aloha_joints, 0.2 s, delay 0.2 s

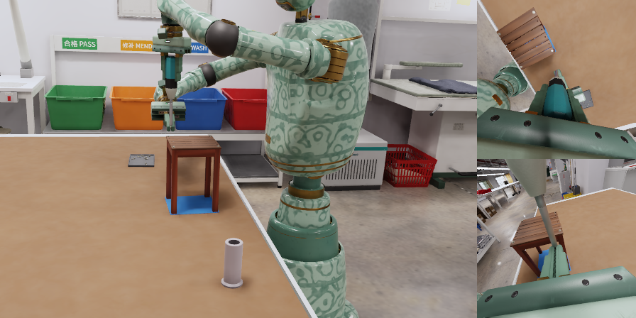R joints 68 36 -80 95 -61 41 -81, 479 17 211, 0 94 -34, 100 0 0, 2. L joints 107 13 -79 84 -129 131 79, 480 27 372, -1 0 -100, 80 -60 0, 34. Torso joints 330. Base. Camera 620 1620 588, -21 -94 -28, -98 21 5
[1.869, 0.233, -1.383, 1.472, -2.244, 2.279, 1.372, 0.31, 1.192, 0.636, -1.397, 1.649, -1.067, 0.709, -1.413, 0.02, 0.330, 0.000, 0.000, 0.000]

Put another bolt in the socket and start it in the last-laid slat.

[1.870, 0.234, -1.381, 1.471, -2.241, 2.281, 1.371, 0.00, 1.190, 0.634, -1.397, 1.648, -1.067, 0.708, -1.414, 0.15, 0.330, 0.000, 0.000, 0.000]
